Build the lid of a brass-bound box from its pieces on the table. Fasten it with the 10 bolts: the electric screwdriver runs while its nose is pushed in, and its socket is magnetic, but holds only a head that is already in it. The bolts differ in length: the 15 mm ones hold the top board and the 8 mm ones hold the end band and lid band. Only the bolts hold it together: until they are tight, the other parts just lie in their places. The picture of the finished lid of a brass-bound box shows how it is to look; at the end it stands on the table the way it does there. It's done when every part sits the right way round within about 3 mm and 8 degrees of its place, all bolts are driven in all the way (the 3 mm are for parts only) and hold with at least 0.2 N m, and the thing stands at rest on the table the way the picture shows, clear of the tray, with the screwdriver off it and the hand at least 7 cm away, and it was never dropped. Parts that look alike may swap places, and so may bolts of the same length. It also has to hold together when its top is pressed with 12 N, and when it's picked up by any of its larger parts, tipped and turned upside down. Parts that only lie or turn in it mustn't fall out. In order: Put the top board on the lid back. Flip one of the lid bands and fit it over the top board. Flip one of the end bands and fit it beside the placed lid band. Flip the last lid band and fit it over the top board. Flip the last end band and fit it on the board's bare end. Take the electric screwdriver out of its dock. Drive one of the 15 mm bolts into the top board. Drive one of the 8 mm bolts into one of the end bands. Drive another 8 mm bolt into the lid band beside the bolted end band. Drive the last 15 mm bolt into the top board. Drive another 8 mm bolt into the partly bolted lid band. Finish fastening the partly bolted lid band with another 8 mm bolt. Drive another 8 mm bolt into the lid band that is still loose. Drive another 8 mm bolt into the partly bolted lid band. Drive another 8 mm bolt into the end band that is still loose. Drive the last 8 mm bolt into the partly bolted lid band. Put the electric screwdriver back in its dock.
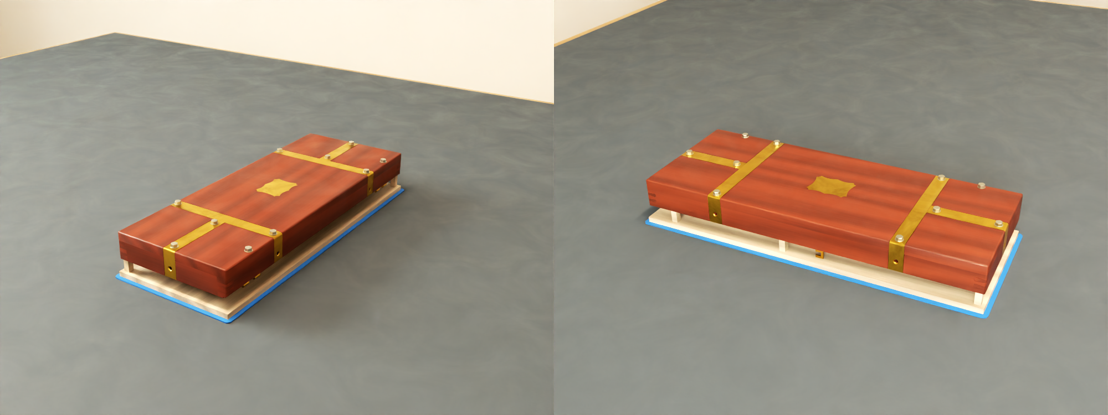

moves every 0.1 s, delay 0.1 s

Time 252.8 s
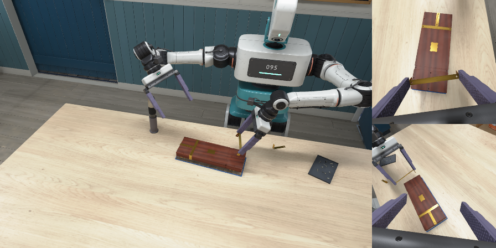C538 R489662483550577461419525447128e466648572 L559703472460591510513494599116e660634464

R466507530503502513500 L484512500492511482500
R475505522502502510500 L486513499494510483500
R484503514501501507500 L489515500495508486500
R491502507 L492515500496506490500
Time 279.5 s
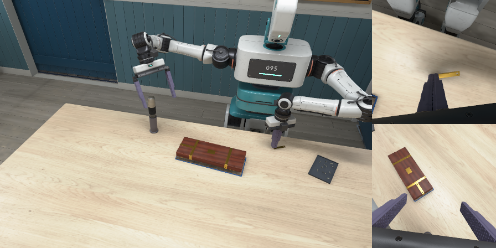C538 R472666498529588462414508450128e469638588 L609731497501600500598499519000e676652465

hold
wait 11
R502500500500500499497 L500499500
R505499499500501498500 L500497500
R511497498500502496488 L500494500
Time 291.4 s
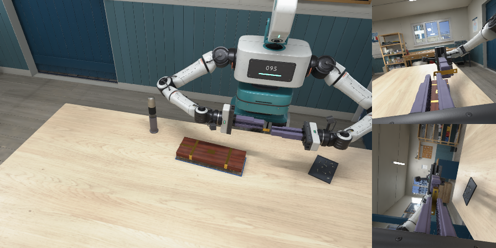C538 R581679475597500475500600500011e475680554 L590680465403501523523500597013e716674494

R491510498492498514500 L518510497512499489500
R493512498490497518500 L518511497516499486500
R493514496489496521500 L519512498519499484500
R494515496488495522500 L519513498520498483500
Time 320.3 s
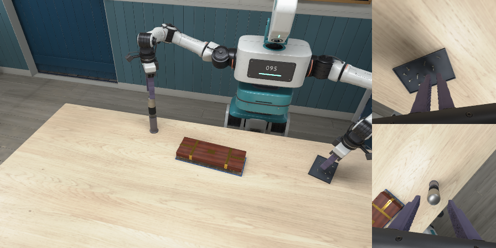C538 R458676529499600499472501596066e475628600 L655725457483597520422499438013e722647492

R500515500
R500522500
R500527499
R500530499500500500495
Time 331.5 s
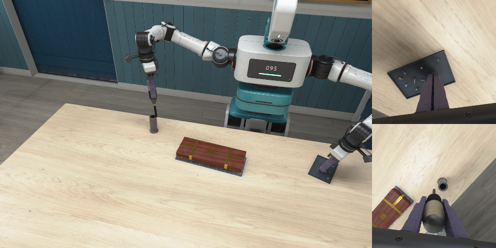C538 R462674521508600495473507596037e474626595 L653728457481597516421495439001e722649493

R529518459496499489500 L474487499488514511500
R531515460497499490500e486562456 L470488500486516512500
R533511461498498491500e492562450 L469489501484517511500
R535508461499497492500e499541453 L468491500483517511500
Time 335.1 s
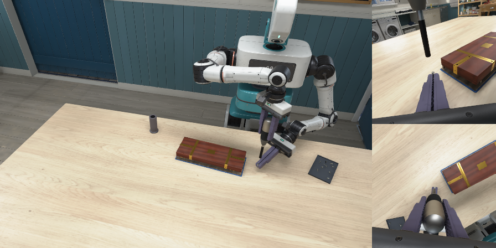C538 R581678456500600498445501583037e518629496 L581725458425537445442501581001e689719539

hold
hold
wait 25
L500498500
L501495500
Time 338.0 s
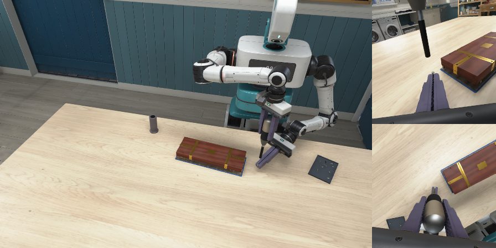C538 R581678456500600498445502583037e518630496 L581725458425537445442501581001e689719539

L501490499
L501487499
L501485499
L501484499
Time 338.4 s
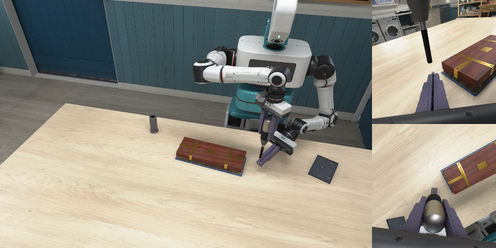C538 R581678456500600498445502583037e518630496 L581721458425537445442501581001e689719538

L501487499
L500489499
L500492500
L500494500
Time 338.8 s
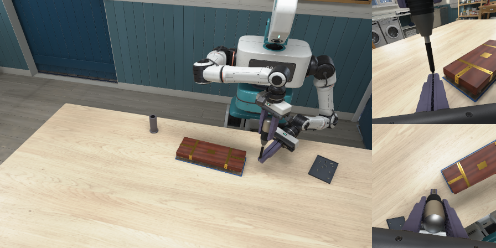C538 R581678456500600498445502583037e518630496 L582715457425537445442501581001e688719536

R500498501500497500500 L500496500
R500499501500493500500
R500500500501491500500
R500500500501489500500
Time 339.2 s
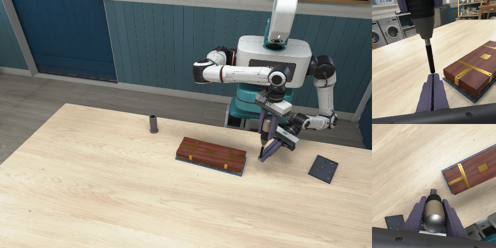C538 R581678456500600498439502580037e518630496 L582714457425537445442501581001e687720535

R500500501500488500500
R500499501500488500500
R500499500500488500500 L500499500
R500499500500489500500
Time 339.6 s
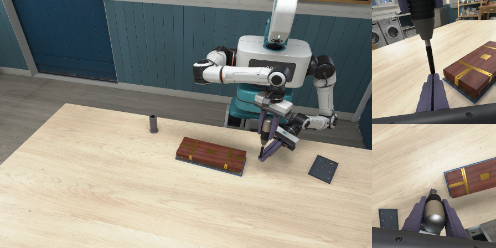C538 R581678456501600498426502568037e518630496 L582714457425537445442501581000e687720535

R500499500500489500500
R500499500501491500500
R500500500501497500500
R500500501500503500500
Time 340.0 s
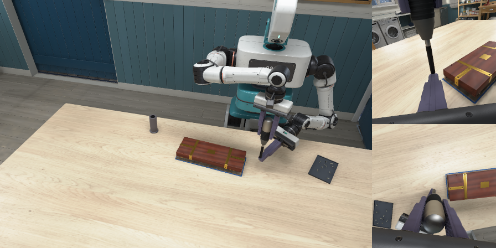C538 R581678456501600499417502556037e519630496 L582714457425537445442501581000e687719535

R500499501500504500500
hold
hold
hold
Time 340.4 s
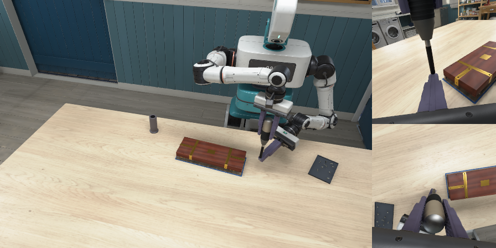C538 R581678456501600498420502560037e519630496 L582714457425537445442501581000e687720535

Re501496500 Le474508527
L500500500500500500514
L500500501500500500507
R500500500
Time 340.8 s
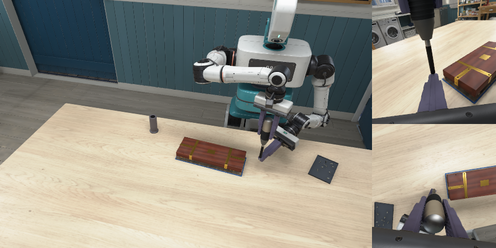C538 R581678456501600498420502560037e519629496 L582714458425537446442501581000e681721542

hold
hold
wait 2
R500497500
R500494500
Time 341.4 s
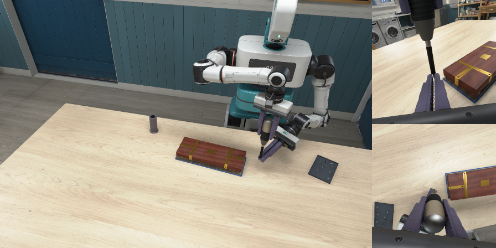C538 R581678456501600499420502560037e518630496 L582714457425537445442501581004e681721542

R500490500
R500487501
R501486501
R501486500
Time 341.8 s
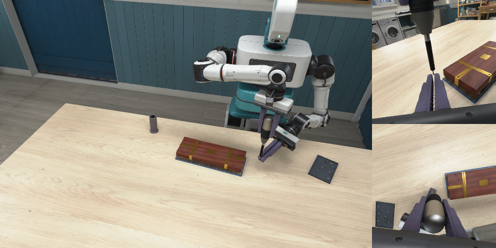C538 R581675456501600499420502560037e519628496 L582714457425537445442501581004e681721542

R500486500
R499486500
R500488500
R501491500
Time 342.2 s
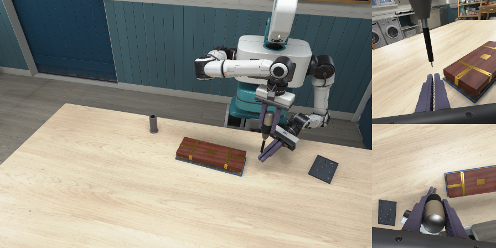C538 R581669456501600499420502560037e520625497 L582714457425537445442501581004e681721542

hold
R500498500
hold
hold
Le488503511
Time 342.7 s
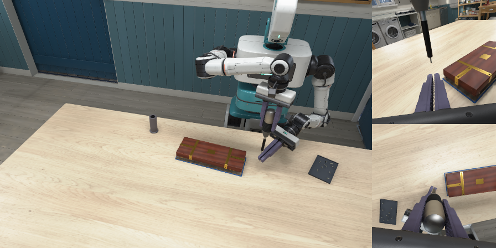C538 R581667456501600499420502560037e521624497 L582714457425537445442501581004e681721542

hold
hold
hold
hold
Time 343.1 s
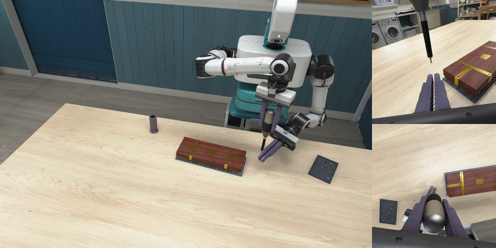C538 R581667456501600499420502560037e521624497 L582714457425537445442501581004e678722544

hold
hold
hold
hold
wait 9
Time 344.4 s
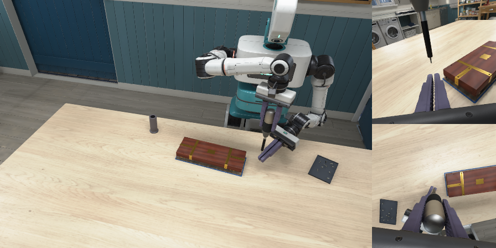C538 R581667456501600499420502560037e521624497 L582714457425537445442501581004e678722544

hold
hold
hold
hold
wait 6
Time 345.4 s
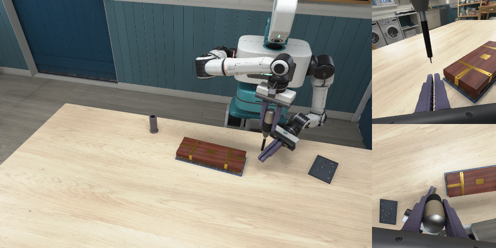C538 R581667456501600499420502560037e521624497 L582714457425537445442501581004e678722544

hold
hold
hold
hold
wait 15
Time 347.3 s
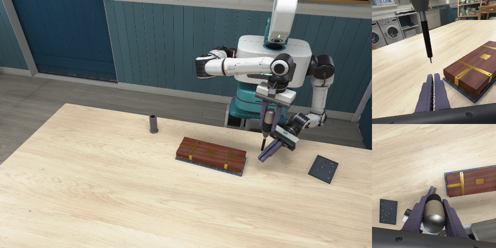C538 R581667456501600499420502560037e521624497 L582714457425537445442501581004e678722544

hold
hold
hold
hold
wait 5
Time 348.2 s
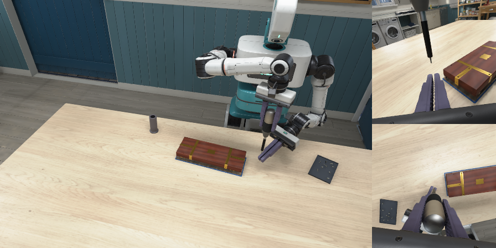C538 R581667456501600499420502560037e521624497 L582714457425537445442501581004e678722544

hold
hold
hold
hold
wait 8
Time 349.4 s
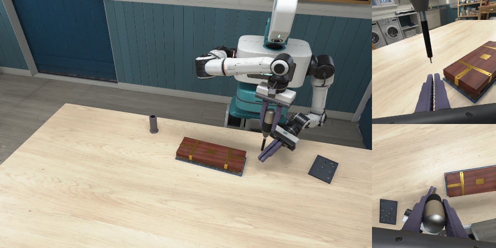C538 R581667456501600499420502560037e521624497 L582714457425537445442501581004e678722544

hold
hold
hold
hold
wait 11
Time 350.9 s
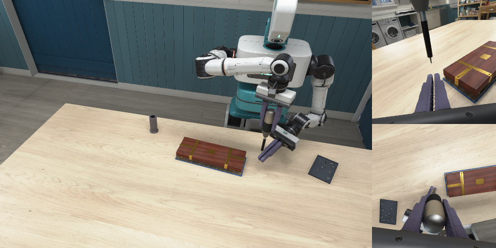C538 R581667456501600499420502560037e521624497 L582714457425537445442501581004e678722544

hold
hold
hold
hold
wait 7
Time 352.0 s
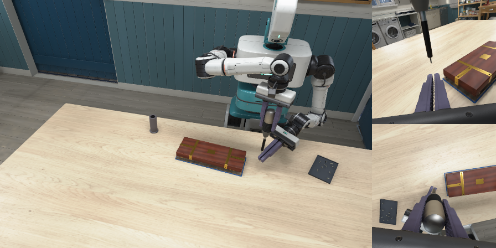C538 R581667456501600499420502560037e521624497 L582714457425537445442501581004e678722544

hold
hold
hold
hold
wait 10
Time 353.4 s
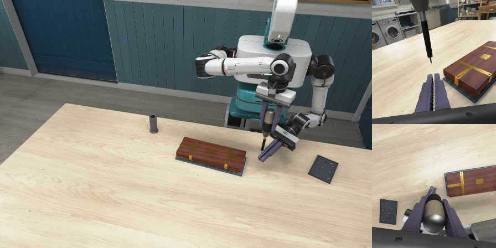C538 R581667456501600499420502560037e521624497 L582714457425537445442501581004e678722544

hold
hold
hold
hold
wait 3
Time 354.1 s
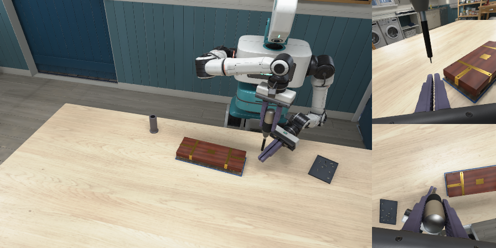C538 R581667456501600499420502560037e521624497 L582714457425537445442501581004e678722544

hold
hold
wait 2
R498498500e499495502 L501499501
R495497500500501500500 L502499502
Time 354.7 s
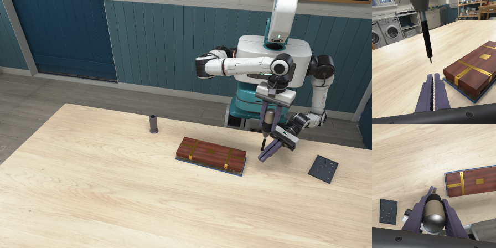C538 R581667456501600499420502560037e521624497 L582714457425537445442501581004e678722544

R486498500500504500500e489488508 L505497503
R476501500500507500500e481484513 L509496505499501499500
R464507499500511500500 L512494503497503495500
R456515499501514500500 L514494499496504492500
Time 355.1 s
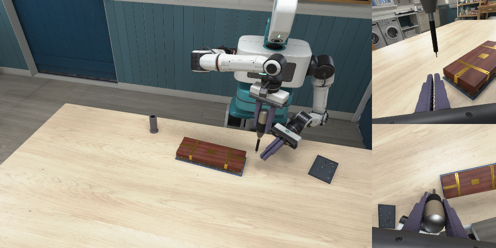C538 R573668456501600498425502566037e516619500 L585713459425537446443503582004e680721545

R458521498501513500500 L514493493494506487500
R466522499501511500500 L515494488492508483504
R478517499500508501500e484506508 L515494484491511481500
R488511500500505501500 L514494482490512479505
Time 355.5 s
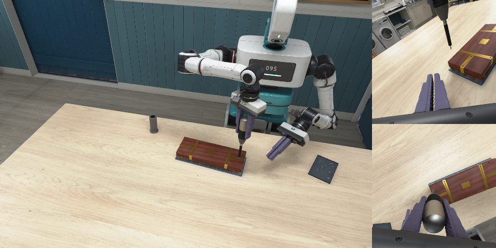C538 R556677455501600499438501579037e503624506 L591710455428548449454523586004e687719533

R495504500 L514494481490513478500
L515494481491514478500
L516494482492515479500
L518496483492516479500
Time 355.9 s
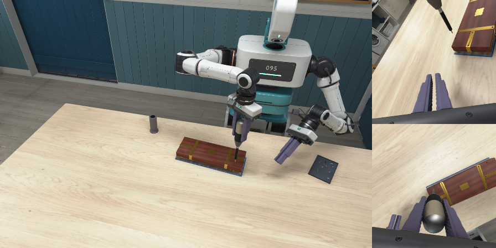C538 R554680455500600499440501580037e500625507 L597707447437563455484546587008e693710510

L520498487493517480500e508475470
L522499490493518481503
L524501493494519481500
L526502495495519481504
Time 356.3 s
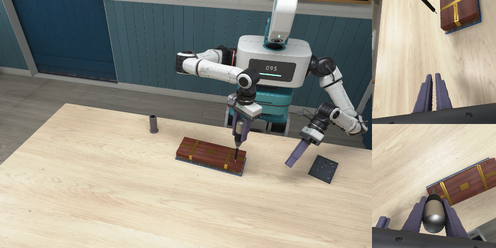C538 R554679455500600499440501580037e500625507 L607707442447576463522555581008e698698497

L527502496495519482500
L527503497496520483500
L528504498497521483500
L527505501498522483500
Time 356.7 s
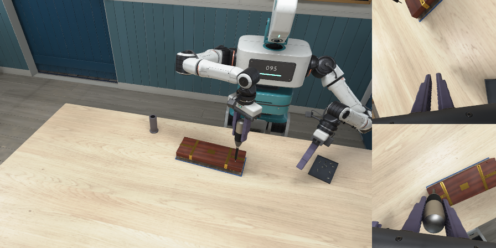C538 R555679455500600499440501580037e500625507 L618708440460587472559548565012e703688491

L526507504498522484500
L525508507499523485505
L524510511500523485500e505492499
L524510513500523486500
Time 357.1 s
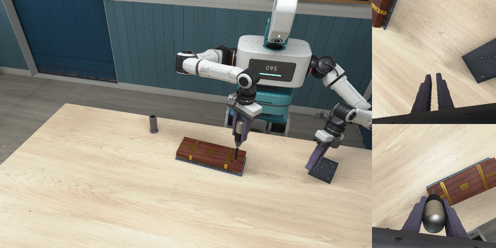C538 R555679455500600499440501580037e500625507 L630711442473595481586532539012e707681489

L523511515502524487500
L523511515503524487497e509485499
L523511516503524487500
L522511515504524489500e510483499
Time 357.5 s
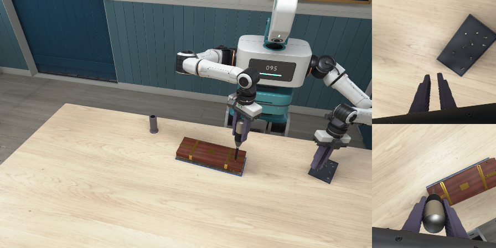C538 R555679455500600499440501580037e500625507 L640716448488599491599513505017e710677489

L519513514504521491500
L517514511504517492500
L512514508503512494500
L508513504502508496500
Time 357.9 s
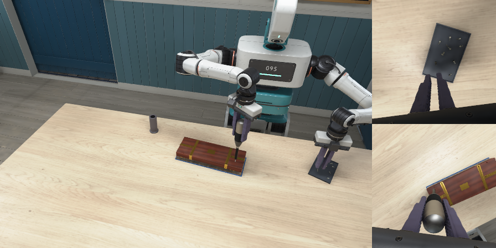C538 R555679455500600499440501580037e500625507 L648721454500600499597500476014e713672489

L504510502501504498500
L501507501
hold
L500501500
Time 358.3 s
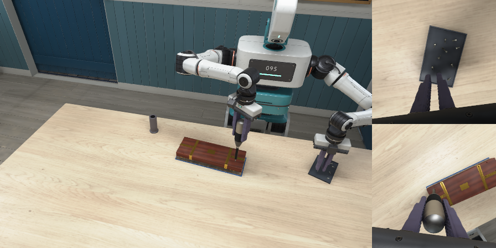C538 R555679455500600499440501580037e500625507 L650725455502600500596498471014e713673490

hold
hold
hold
hold
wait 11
